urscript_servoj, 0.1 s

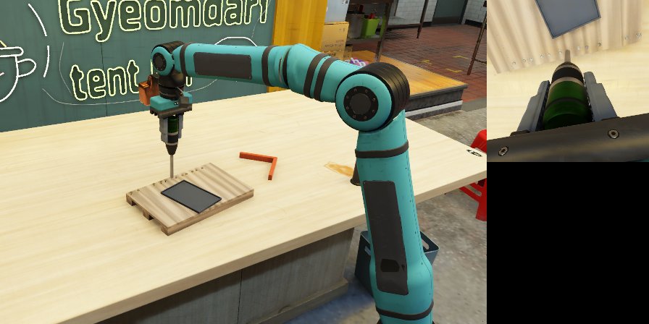R joints -17 15 84 0 80 10, 775 218 174, 1 1 -100, -11 99 0, 38. Base. Camera -257 784 725, 68 -56 -47, -60 -80 7
servoj([-0.2946, 0.2563, 1.4747, 0.0020, 1.4028, 0.1824])
rq_move(168)
set_base([0.000, 0.000, 0.0000])

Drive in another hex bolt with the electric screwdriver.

servoj([-0.2959, 0.2580, 1.4851, -0.0068, 1.3935, 0.1858])
rq_move(205)
set_base([0.000, 0.000, -0.0001])
